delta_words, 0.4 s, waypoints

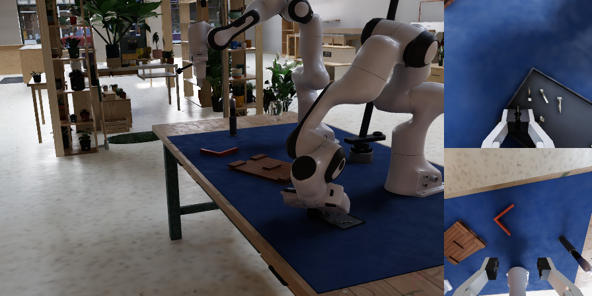R -115 280 2209, 0 100 0, -15 0 99, 50. L 289 591 1389, 29 72 63, 91 0 -41, 6. Camera 610, -1 26 97, 100 3 0

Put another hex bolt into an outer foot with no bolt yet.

R right 0 tipaway 0 L right 1 up 10 tipaway 0 close 6
